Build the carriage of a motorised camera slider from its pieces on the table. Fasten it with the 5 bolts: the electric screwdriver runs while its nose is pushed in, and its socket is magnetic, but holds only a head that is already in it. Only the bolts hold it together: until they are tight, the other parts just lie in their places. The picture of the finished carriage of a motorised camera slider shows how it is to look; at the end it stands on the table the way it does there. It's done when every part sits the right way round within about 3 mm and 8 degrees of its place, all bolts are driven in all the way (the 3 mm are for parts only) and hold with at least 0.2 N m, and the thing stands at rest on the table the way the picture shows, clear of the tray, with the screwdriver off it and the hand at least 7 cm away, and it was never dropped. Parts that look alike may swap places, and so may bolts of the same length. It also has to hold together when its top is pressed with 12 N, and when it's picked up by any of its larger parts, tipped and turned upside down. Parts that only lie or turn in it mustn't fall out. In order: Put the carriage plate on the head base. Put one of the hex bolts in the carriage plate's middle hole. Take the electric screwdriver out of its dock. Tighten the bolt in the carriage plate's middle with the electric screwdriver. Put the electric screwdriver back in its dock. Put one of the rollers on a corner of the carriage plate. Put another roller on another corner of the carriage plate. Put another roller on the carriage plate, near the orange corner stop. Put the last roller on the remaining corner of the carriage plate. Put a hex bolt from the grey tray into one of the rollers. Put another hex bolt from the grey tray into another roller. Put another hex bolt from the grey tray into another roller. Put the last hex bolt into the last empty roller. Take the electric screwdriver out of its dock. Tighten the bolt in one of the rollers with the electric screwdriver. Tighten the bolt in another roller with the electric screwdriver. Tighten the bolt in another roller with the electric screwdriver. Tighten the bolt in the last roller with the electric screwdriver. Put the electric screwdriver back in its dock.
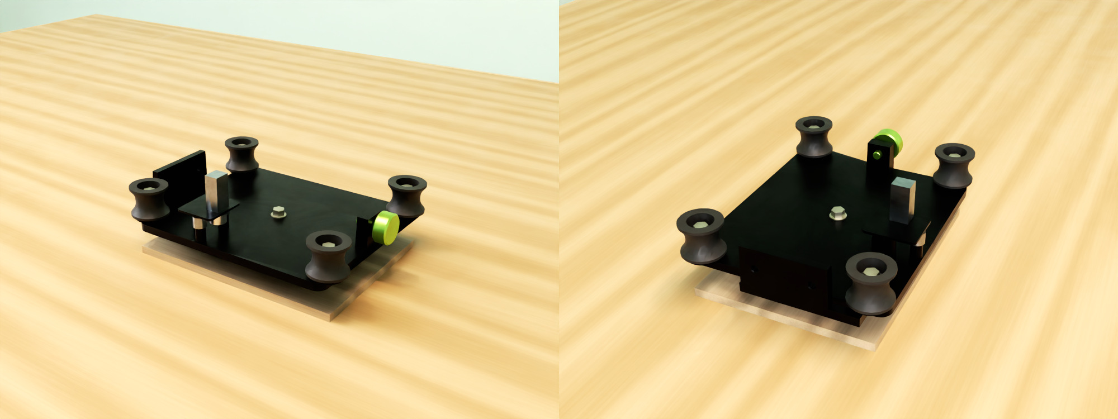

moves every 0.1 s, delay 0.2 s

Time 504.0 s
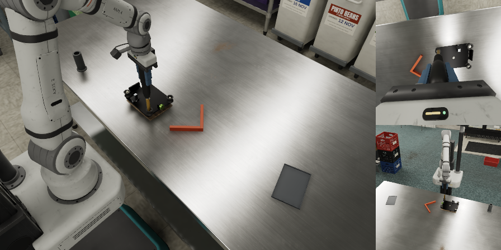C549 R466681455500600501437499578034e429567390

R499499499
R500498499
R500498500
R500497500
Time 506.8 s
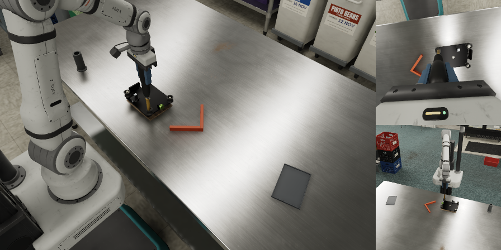C549 R466680455500600501437499577034e428566389

hold
hold
hold
hold
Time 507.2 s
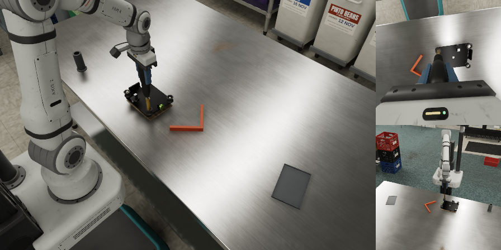C549 R466680455500600501437499577034e428566389

hold
hold
hold
hold
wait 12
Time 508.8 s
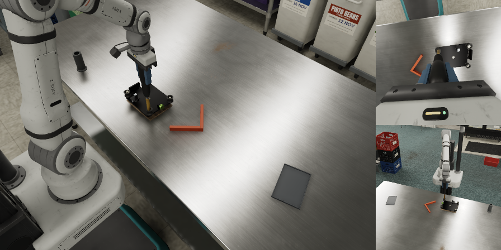C549 R466680455500600501437499577034e428566389

hold
hold
hold
hold
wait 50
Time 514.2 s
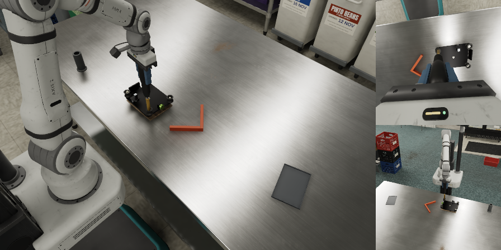C549 R466680455500600501437499577034e428566389

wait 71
R499499501
hold
hold
R499499501
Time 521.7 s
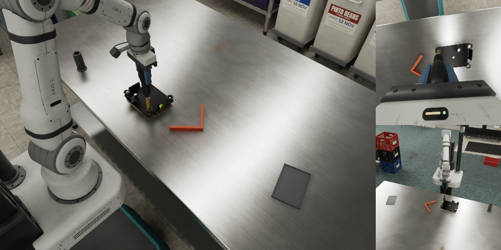C549 R466680455500600501437499578034e428566389

hold
hold
hold
hold
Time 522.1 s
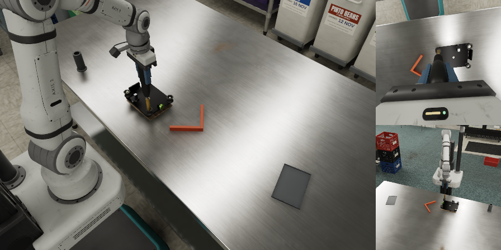C549 R466680455500600501437500577034e428566389

hold
hold
hold
hold
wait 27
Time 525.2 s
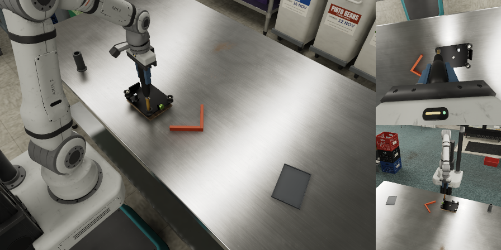C549 R466680455500600501437500577034e428566389

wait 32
R500499500
hold
R500498499
hold
R500497500
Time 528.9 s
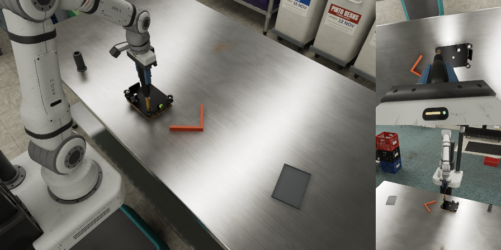C549 R466680455500600501437499577034e428566389

hold
R500497500
hold
hold
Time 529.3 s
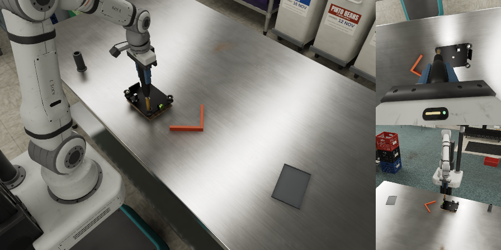C549 R466679455500600501437499577034e428566388

hold
R500498500
hold
hold
hold
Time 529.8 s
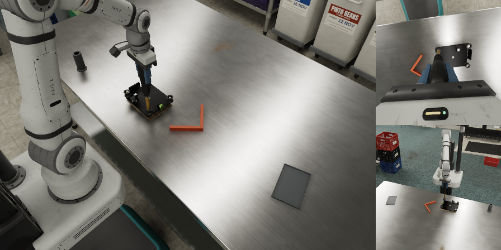C549 R466679455500600501437499577034e428566388

hold
hold
hold
hold
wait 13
